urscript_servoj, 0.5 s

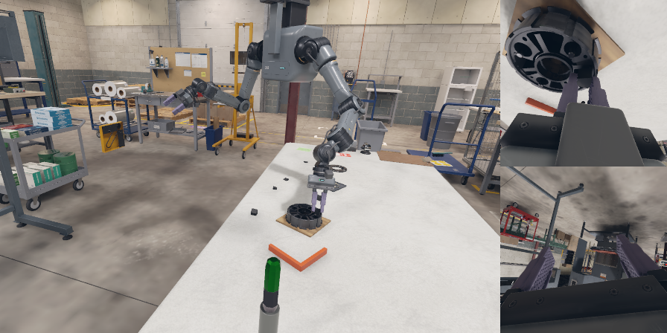R joints 4 15 -8 114 4 -64 -9, 591 -279 322, 81 -9 -58, -14 93 -35, 94. L joints -12 40 20 74 -44 -44 -104, 363 643 63, 26 23 -94, -70 71 -1, 20. Torso joints 558. Base. Camera 1094 1241 549, -54 -77 -34, -83 56 4
servoj([0.0660, 0.2630, -0.1368, 1.9963, 0.0720, -1.1124, -0.1515]) # right
rq_move(0) # right
servoj([-0.2150, 0.6984, 0.3411, 1.2833, -0.7727, -0.7647, -1.8175]) # left
rq_move(200) # left
set_torso([0.558])
set_base([0.000, 0.000, 0.0000])

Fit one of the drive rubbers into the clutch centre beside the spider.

servoj([0.0659, 0.2635, -0.1376, 1.9967, 0.0733, -1.1124, -0.1516]) # right
servoj([-0.2263, 0.6958, 0.3291, 1.2964, -0.7431, -0.7695, -1.8218]) # left
rq_move(162) # left
set_base([0.000, 0.000, 0.0002])
